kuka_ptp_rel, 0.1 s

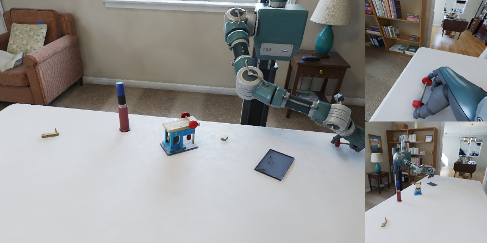R joints 62 -8 -87 61 103 -56 -20, 384 305 24, -50 5 -87, 9 100 0, 60, tips 15 -4 125, 15 98 126, 6 43 74, -10 40 66, -21 39 60. Torso joints 650. Base. Camera 1394 -205 662, -85 -12 -51, -15 99 1

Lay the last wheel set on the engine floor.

PTP_REL {A1 -0.09, A2 -0.12, A3 0.08, A4 -0.28, A5 0.09, A6 -0.26, A7 -0.41}
